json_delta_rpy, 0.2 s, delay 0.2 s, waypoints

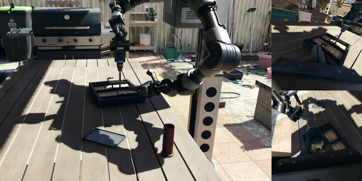R 395 37 209, 1 77 -64, 100 -1 0, 36. L 343 244 112, 80 -57 -21, -58 -81 0, 2. Base. Camera 407 1458 543, -7 -94 -34, -100 7 2

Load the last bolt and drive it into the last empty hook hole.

{"right": {"position": {"x": 0.0, "y": 0.1, "z": -3.7}, "rotation": {"roll": -0.1, "pitch": 0.0, "yaw": 0.2}, "grip": 0.24}, "left": {"position": {"x": 0.3, "y": 0.1, "z": -0.2}, "grip": 0.03}, "base": {"forward": 0.1, "left": 0.1, "turn_left": 0.0}}
